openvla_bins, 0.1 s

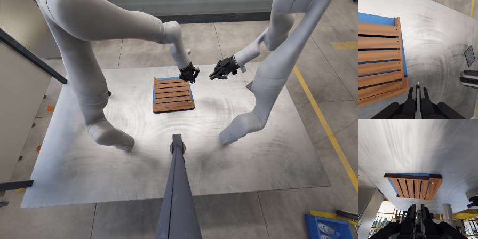R 212 -270 739, -69 31 66, 13 94 -30, 10. L 81 -246 743, 40 32 86, 91 -21 -35, 5. Camera 800, 0 -36 -93

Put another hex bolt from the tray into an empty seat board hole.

145 129 134 134 133 120 30 127 138 141 126 112 132 0
